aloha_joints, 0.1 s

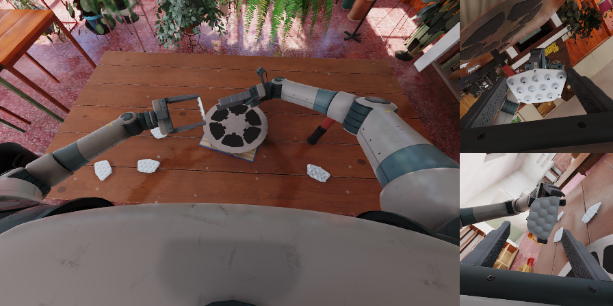R joints 62 23 -89 65 -13 69 -52, 573 61 200, -39 92 -1, 48 19 -86, 88. L joints 20 54 -45 105 -33 30 -125, 559 149 181, 37 -92 -8, 85 30 44, 102. Torso joints 766. Base. Camera 118 4 709, 43 2 -90, 5 -100 0
[0.350, 0.941, -0.793, 1.836, -0.579, 0.519, -2.178, 0.79, 1.077, 0.407, -1.554, 1.141, -0.218, 1.198, -0.914, 0.69, 0.766, 0.000, 0.000, 0.000]

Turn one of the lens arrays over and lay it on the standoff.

[0.296, 0.853, -0.724, 1.827, -0.576, 0.535, -2.288, 0.72, 1.066, 0.392, -1.550, 1.149, -0.217, 1.175, -0.909, 0.69, 0.766, 0.000, 0.000, 0.000]
